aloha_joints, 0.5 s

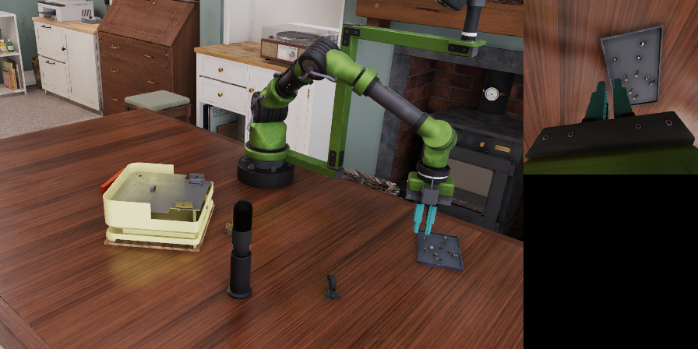R joints -60 50 41 81 -55 72 63, 37 504 812, 0 1 -100, -42 91 1, 14. Camera 1057 870 1362, -70 -59 -40, -66 75 5
[-1.052, 0.880, 0.715, 1.415, -0.959, 1.257, 1.100, 0.15]

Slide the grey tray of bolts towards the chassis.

[-1.061, 0.919, 0.695, 1.435, -0.965, 1.188, 1.144, 0.15]
